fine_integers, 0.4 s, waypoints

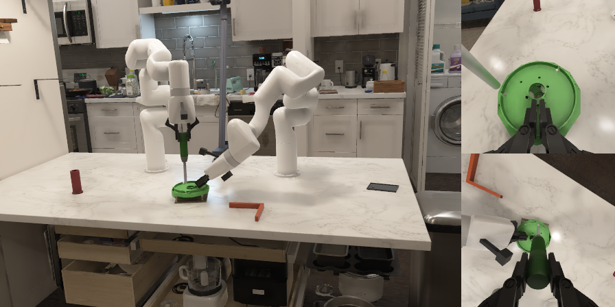R 472 -4 270, 9 2 -100, 46 -89 2, 30. L 425 43 68, 6 -79 -61, -99 0 -10, 4. Camera 2055 645 603, -93 -27 -24, -27 96 -5
47245,-398,26952,-30457,-7423,-1428,3014,42504,4253,6831,16550,-17453,9238,398

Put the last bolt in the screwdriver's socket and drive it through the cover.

47519,-641,27395,-30211,-7343,-1512,2043,42456,4333,6492,16613,-17512,9177,795
